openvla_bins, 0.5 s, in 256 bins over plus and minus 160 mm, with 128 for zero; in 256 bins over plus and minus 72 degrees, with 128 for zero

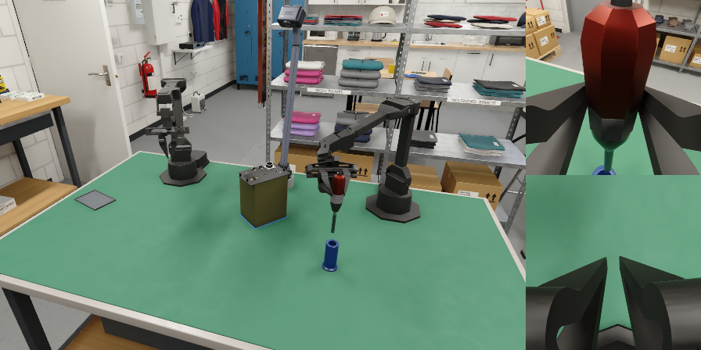R -339 -71 1255, 3 98 20, -99 6 -14, 9. L 208 51 961, 3 69 -72, -100 0 -3, 33. Camera 1507, 0 -89 -45

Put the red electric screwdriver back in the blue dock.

128 128 128 128 128 128 36 130 144 135 128 128 128 87
